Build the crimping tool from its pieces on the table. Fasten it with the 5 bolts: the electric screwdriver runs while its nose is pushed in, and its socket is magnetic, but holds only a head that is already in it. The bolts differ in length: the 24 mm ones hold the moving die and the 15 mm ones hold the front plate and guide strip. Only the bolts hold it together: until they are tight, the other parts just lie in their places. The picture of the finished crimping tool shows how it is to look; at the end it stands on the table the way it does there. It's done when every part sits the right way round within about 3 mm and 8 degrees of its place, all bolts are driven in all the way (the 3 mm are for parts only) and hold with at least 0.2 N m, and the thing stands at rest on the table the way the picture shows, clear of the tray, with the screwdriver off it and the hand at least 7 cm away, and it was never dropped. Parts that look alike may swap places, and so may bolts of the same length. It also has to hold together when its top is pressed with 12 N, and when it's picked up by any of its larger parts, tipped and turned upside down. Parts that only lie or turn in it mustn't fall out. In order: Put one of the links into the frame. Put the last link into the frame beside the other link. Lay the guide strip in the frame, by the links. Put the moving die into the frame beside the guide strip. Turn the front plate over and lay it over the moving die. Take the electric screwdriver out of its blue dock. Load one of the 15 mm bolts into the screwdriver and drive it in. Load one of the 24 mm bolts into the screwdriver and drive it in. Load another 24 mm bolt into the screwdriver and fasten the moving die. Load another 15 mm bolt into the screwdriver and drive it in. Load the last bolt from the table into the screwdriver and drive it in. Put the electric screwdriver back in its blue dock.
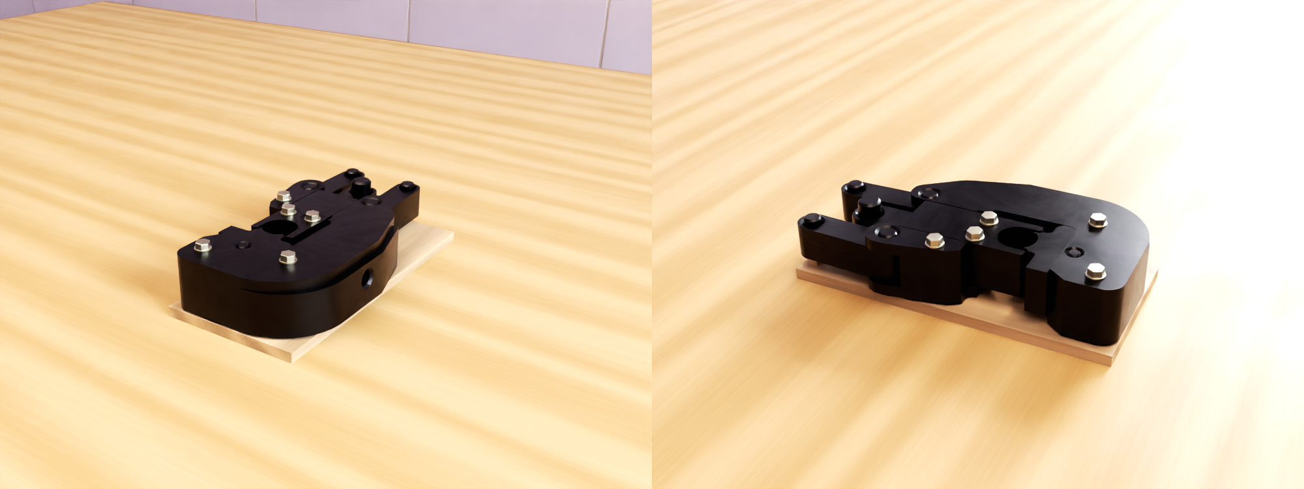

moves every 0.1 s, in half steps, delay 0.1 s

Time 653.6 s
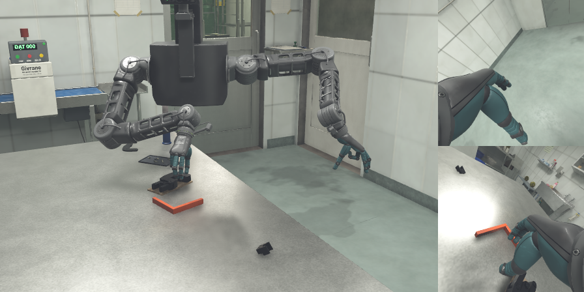C517 R472650650497600493473493404057t515511625i523582626m506583625r490540566e394626699 L631653672492600500400492504096t515512623i523395624m506393625r490459566e614562755

B496510584
B497510583
B497510583
B498510582
B499509579
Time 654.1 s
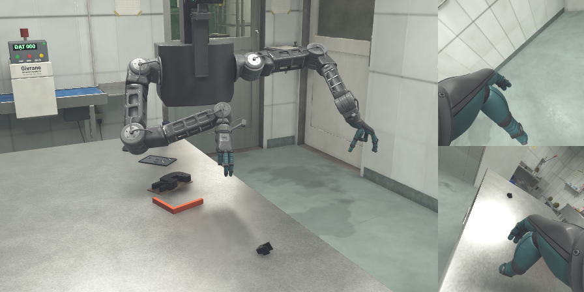C517 R514650659500600493505493400057t515511625i523582626m506583625r490540566e424626680 L658653730492600497404492472096t515512623i523395624m506393625r490459566e615562804

B499509576
B500508574
B501508571
B501507567
B501506563
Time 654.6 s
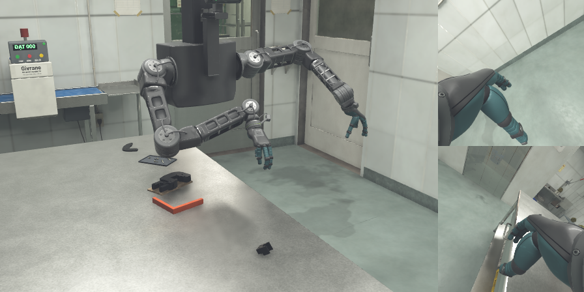C517 R548650676502600493533493406057t515511625i523582626m506583625r490540566e456626670 L665653785494600495416492446096t515512623i523395624m506393625r490459566e603562844

B501506559
B501505554
B502504550
B502504545
B501504539
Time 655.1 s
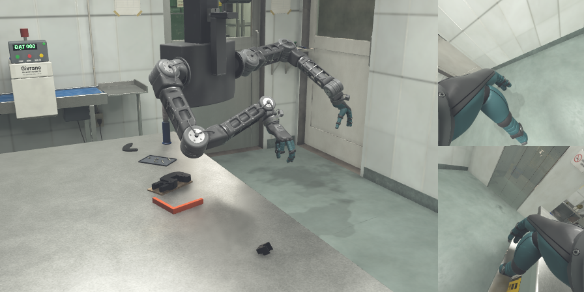C517 R569650694503600494553493415057t515511625i523582626m506583625r490540566e481626668 L660653826495600494430492429096t515512623i523395624m506393625r490459566e587562870

B501503533
B501502528
B501501523
B500501517
B500501510
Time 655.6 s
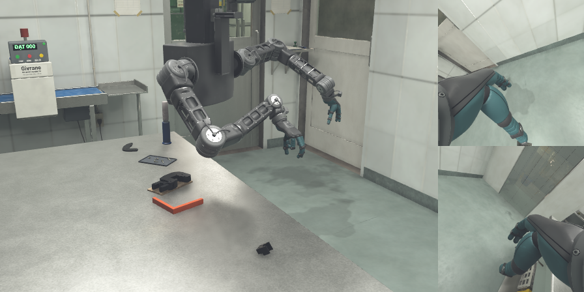C517 R579650706504600494563493423057t515511625i523582626m506583625r490540566e494626669 L653653848495600493439492421096t515512623i523395624m506393625r490459566e576563882

hold
hold
hold
hold
hold
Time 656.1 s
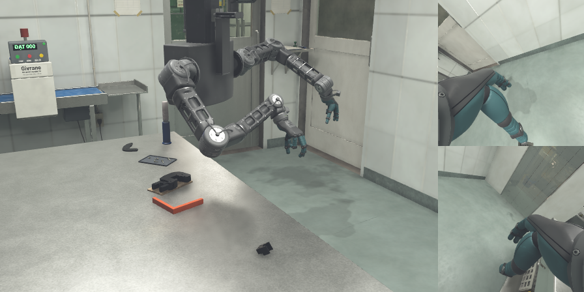C517 R580650707504600494564493424057t515511625i523582626m506583625r490540566e496626670 L652653851496600493441492420096t515512623i523395624m506393625r490459566e574563884

hold
hold
hold
hold
hold
hold
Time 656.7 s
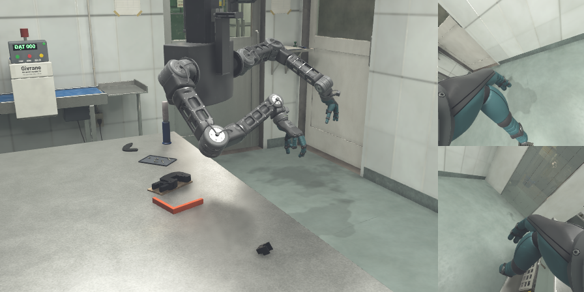C517 R580650708504600494564493424057t515511625i523582626m506583625r490540566e496626670 L652653851496600493441492420096t515512623i523395624m506393625r490459566e574563884

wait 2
Rt500499500i500502500m500498499
Rt500493501i498509501m499484493
Rt500485500i495515500m499470478
Rt500481498i494516499m500467461
Rt500484497i494514497m501477462
hold
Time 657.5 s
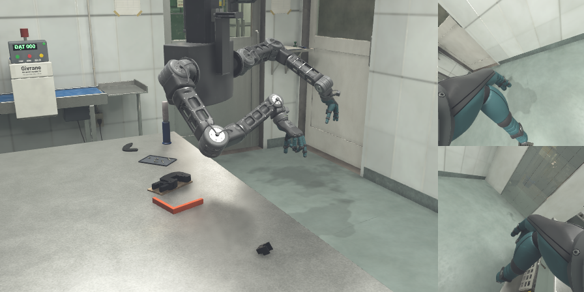C517 R580650708504600494564493424065t515494624i518600626m505548594r490540566e496626670 L652653851496600493441492420096t515512623i523395624m506393625r490459566e574563884

hold
Rt500499500m500500494
hold
hold
hold
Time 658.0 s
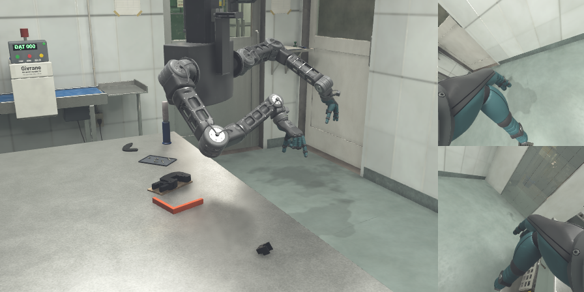C517 R580650708504600494564493424071t515488623i515605624m506544575r490540566e496626670 L652653851496600493441492420096t515512623i523395624m506393625r490459566e574563884

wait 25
R500502494t500512502i500488502
R497506476501506498500t500516500i500482498
R493510454504512498500t500516497i500484496
R489516427507516498500t500511491i500487486
R488522410508520497500t501512484i501489485
R488522402508522494500t501510486i501490489e448496465
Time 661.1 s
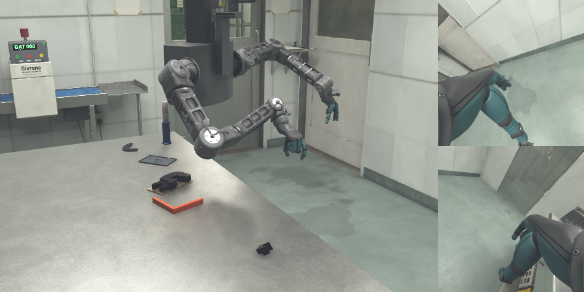C517 R579652698505600497558494419042t515507620i515584619m506544575r490540566e491627666 L652653851496600493441492420096t515512623i523395624m506393625r490459566e574563884

R486520400508524494500t500507491i500497495
R486516397507524492500t500504497i500498499
R483516398507522492500t500501500i501498500
R478516398507522492500t500502500i501495499m500500499r500500499e448488471
R473514397505522494500t500505499i501493498m500500497r500500497
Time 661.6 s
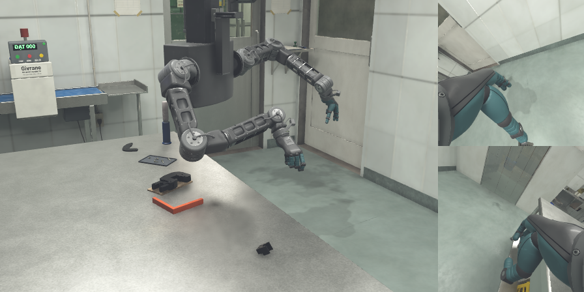C517 R575658671511599503539498408026t516518607i516575608m506544575r490540566e476626658 L652653851496600493441492420096t515512623i523395624m506393625r490459566e574563884

R473512397504522493500t500502499i499501500m501500500r500500501
R473510397504522490500m500500501
R470510397504522490500t500499500r500500502e456484480
R470508397502522491500i500501500
R468506397502522491500
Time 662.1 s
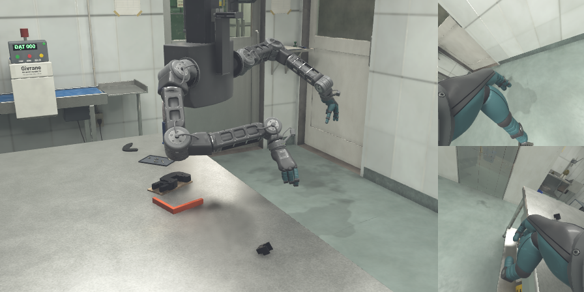C517 R568661643519598504519500402024t516520606i516574608m506544574r490540566e463622652 L652653851496600493441492420096t515512623i523395624m506393625r490459566e574563884

R465504400502522491500
R459502401501522490500e461478484
R455500402499520489500
R455498402498520490500
R458498405498520490500
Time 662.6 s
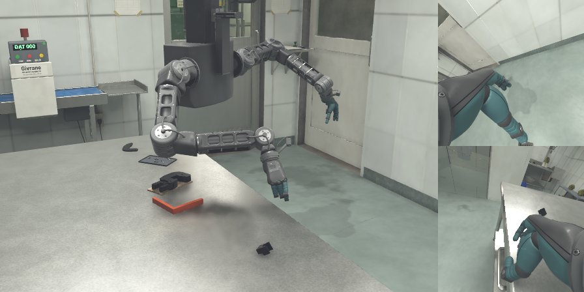C517 R558662615529596501499501400024t516520606i517574607m506544574r490540566e452617648 L652653851496600493441492420096t515512623i523395624m506393625r490459566e574563884

R458496408499520489500
R454494410499520489500e473480492
R447498411496520489500
R443502416496518489500
R445504417496518489500
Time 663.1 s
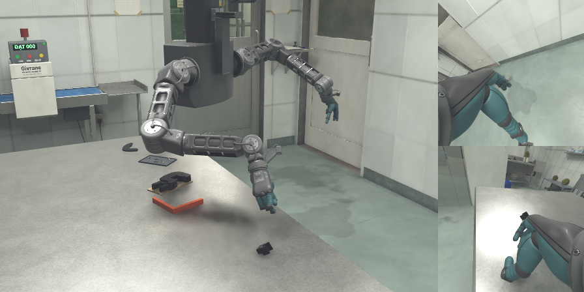C517 R545661590538592493480501402024t516520606i517574607m506544574r490540566e445613647 L652653851496600493441492420096t515512623i523395624m506393625r490459566e574562884

R447504414495520488500
R449506410495520488500e488490495
R447508409494518489500
R443504413492516488500
R445504426494516489500
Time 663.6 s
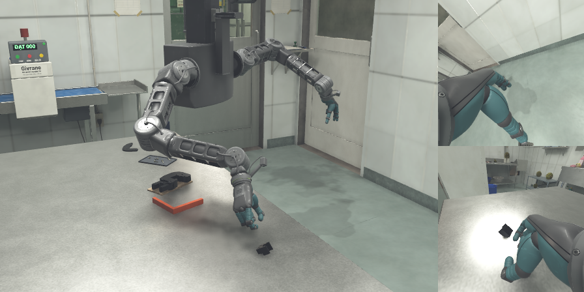C517 R530663565545587482464500407024t516520606i517574607m506544574r490540566e441610646 L652653851496600493441492420096t515512623i523395624m506393625r490459566e574563884

R458504445497514492500
R478502465497508495500
R490500484497504497500
hold
hold
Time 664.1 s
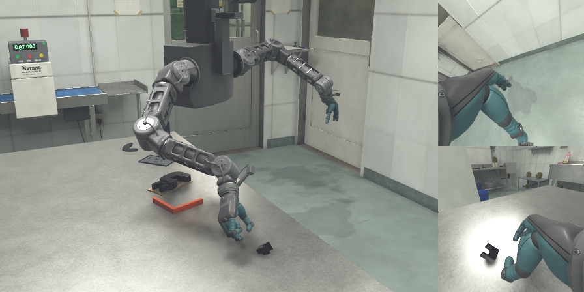C517 R521663552549583475455499411024t516520606i517574607m506544574r490540566e440610646 L652653851496600493441492420096t515512623i523395624m506393625r490459566e574563884

hold
hold
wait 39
R501500498
R514504493
R532510488
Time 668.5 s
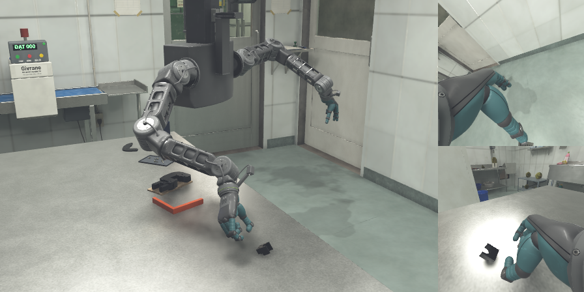C517 R521663551549583474455499411024t516520606i517574607m506544574r490540566e440610646 L652653851496600493441492420096t515512623i523395624m506393625r490459566e574563884

R548516481
R555522479
R546526484
R528526490
R511518494
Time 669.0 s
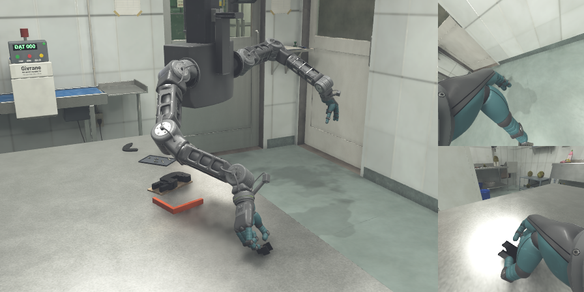C517 R534669547549583475455499411024t516520606i517574607m506544574r490540566e458615646 L652653851496600494441492420096t515512623i523395624m506393625r490459566e574563884

hold
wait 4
Rt500502500
Ri500497500m500500499r500500499
Rt501505499i501494498m500500497r500500497
Rt501509498i502490497
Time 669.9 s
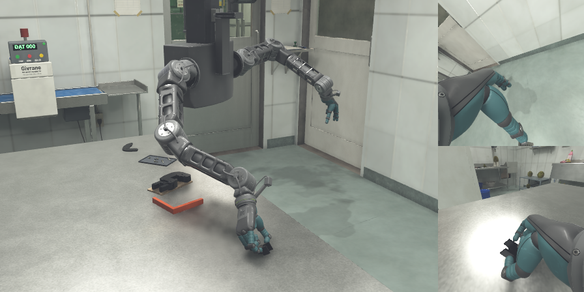C517 R534670547549583474455499411021t516521606i517572607m506544574r490540566e460615646 L652653851496600493441492420096t515512623i523395624m506393625r490459566e574563884

Rt501507498i501493498m500500497r500500497
Rt501506499i501495499m500500497r500500497
Ri500495499m500500497
Rt500507498i501493498m500500497r500500497
Rt500508498i501492498m500500497r500501497
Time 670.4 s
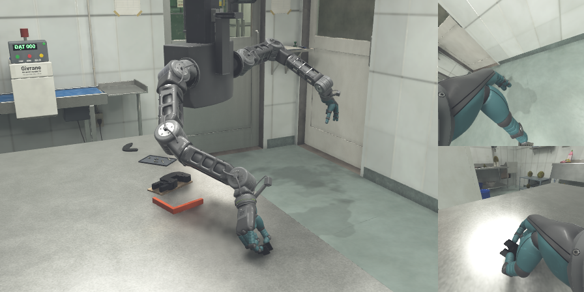C517 R534670546549583474455499411013t517527605i517567606m506544569r490540561e459615646 L652653851496600493441492420096t515512623i523395624m506393625r490459566e574563884

Ri501491498m501500497
Rt501508498i502491497m501500497r500501497
Rt501509497m500500497
Rm500501498r500501498
Ri501491496m500501498
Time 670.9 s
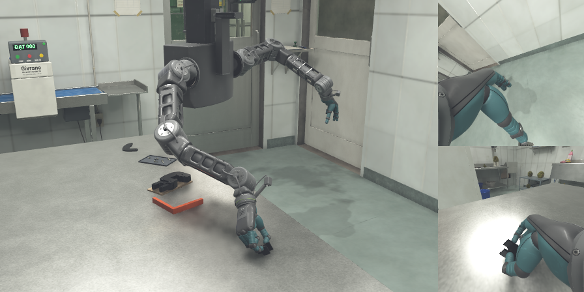C517 R534670546549583474455499411013t517527606i518567607m507544564r490542557e459615646 L652653851496600493441492420096t515512623i523395624m506393625r490459566e574563884

Rr500502499
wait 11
Rt500508497
hold
hold
hold
hold
hold
hold
Ri502490496
hold
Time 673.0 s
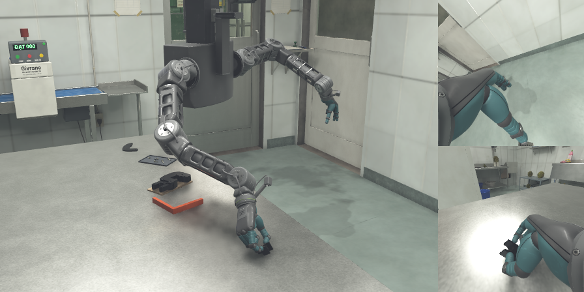C517 R534670546549583474455499411013t517527606i518566607m507545562r490544555e459615646 L652653851496600493441492420096t515512623i523395624m506393625r490459566e574563884

hold
hold
R503498500502500504500
R504494498505500510500
R504486498510500519500
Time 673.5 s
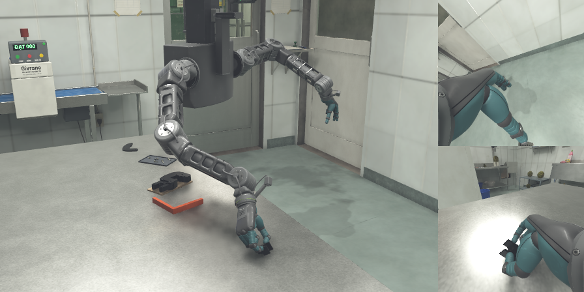C517 R534670546547585475455499411013t517527606i518566607m507545562r490544555e461614646 L652653851495600493441492420096t515512623i523395624m506393625r490459566e574563884

R503478497513500527500
R504472495515500532500
R505474497516500533500
R505474497516500533500
R507472495516500533500
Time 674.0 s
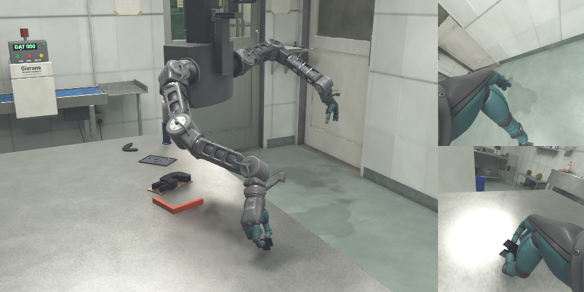C517 R534665546526596486455499411013t517527606i518566607m507545562r490544555e473608644 L652653851496600494441492420096t515512623i523395624m506393625r490459566e574563884

R507466495515500529500
R507464498510500522500e600416516
R500474503507500514500i501491495e589420522
hold
hold
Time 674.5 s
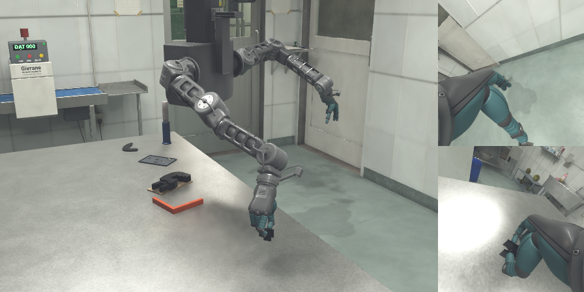C517 R535657546504600498455500411013t517527607i518566607m507545562r490544555e499587647 L652653851496600494441492420096t515512623i523395624m506393625r490459566e574562884

R496500499499502502500
R498498499e506496502
R500500500500500500500
hold
hold
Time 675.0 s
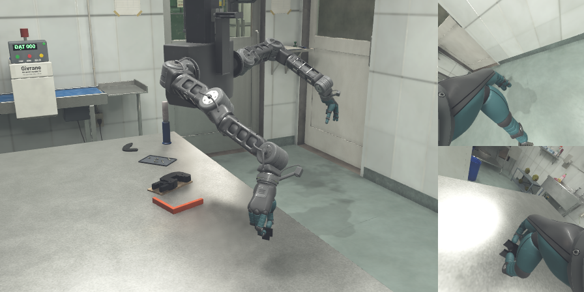C517 R534657546503600498455500411013t517527607i518566607m507545562r490544555e500586648 L652653851496600493441492420096t515512623i523395624m506393625r490459566e574563884

R500500500
hold
hold
hold
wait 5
R500496500e494500498 L500496500
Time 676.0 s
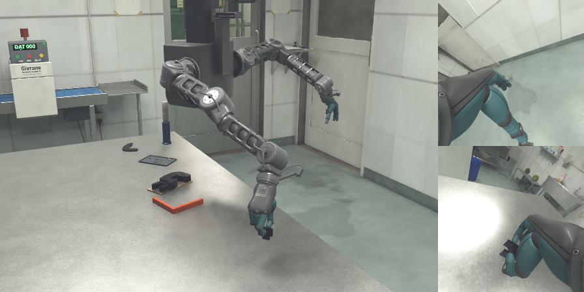C517 R534657546503600498455500411013t517527607i518566607m507545562r490544555e500586648 L652653851496600493441492420096t515512623i523395624m506393625r490459566e574563884

R500482500e494486498 L500482500
R500464500e498466499 L500466500e500466500
R501452498e500452500 L501454498e500456500
R501448498e500450500 L501450498e500450500
R500452500e500452500 L500454500e500452500
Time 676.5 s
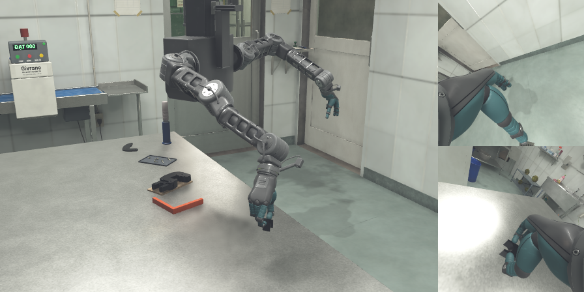C517 R534647546503600498455500411013t517527607i518566607m507545562r490544555e500577647 L652643851496600493441492420096t515512623i523395624m506393625r490459566e574553884

R500464500e500462500 L499464502e500462500
R500480500e500480500 L500480500
hold
hold
hold
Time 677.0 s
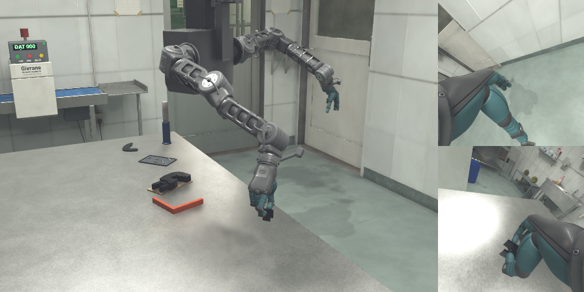C517 R534642546503600498455500411013t517527607i518566607m507545562r490544555e500572647 L652639851495600494441492420096t515512623i523395624m506393625r490459566e574548884

hold
Rt500508497
hold
hold
B499498496
B497494486
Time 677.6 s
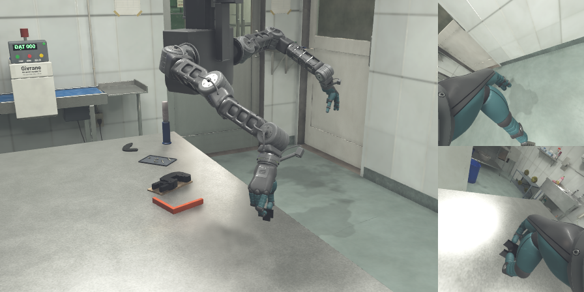C517 R534642546503600498455500411013t517527607i518566607m507545562r490544555e500572647 L652639851496600494440492420096t515512623i523395624m506393625r490459566e574548884

B493489475
B490484464
B489478454
B488474444
B486470437
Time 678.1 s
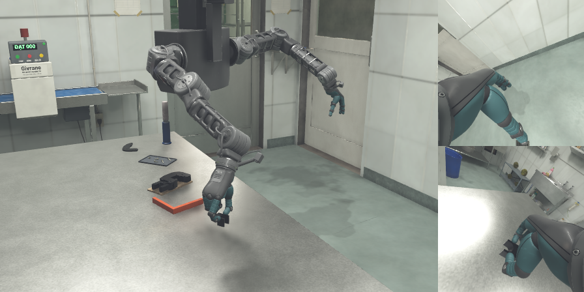C517 R497642538503600497444500417013t517527607i518566607m507545562r490544555e479572643 L653638825495600494431492428096t515512623i523395624m506393625r490459566e578548870

B486466431
B488462427
B490460424
B491459422
B493458422
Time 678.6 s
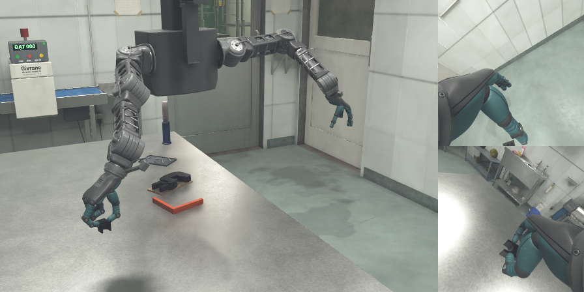C517 R414642532502600497423499436013t517527607i518566607m507545562r490544555e428572639 L642639766493600496414492450096t515512623i523395624m506393625r490459566e583548832

B496459425
B499462430
B501466435
B503470442
B504474450
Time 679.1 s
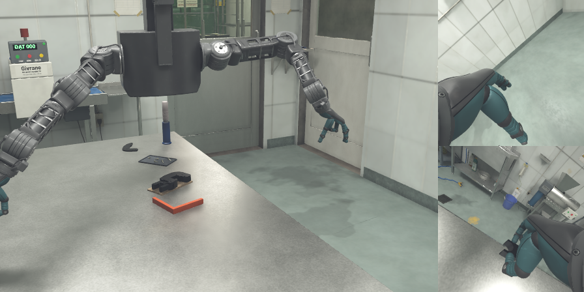C517 R336642544501600496409500459013t517527607i518566607m507545562r490544555e376572644 L618639708492600498404492475096t515512623i523395624m506393625r490459566e579548787

B503479460
B503485470
B502491482
B501497493
hold
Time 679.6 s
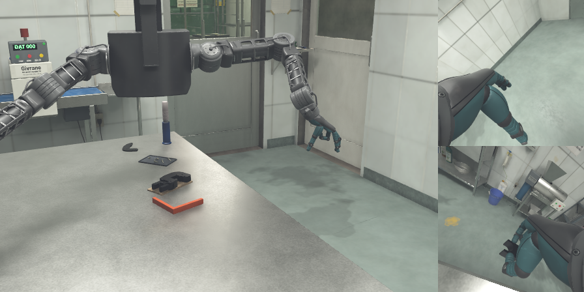C517 R304642554501600496405500470013t517527607i518566607m507545562r490544555e352572649 L604639683492600499401492486096t515512623i523395624m506393625r490459566e573548763

hold
hold
hold
hold
hold
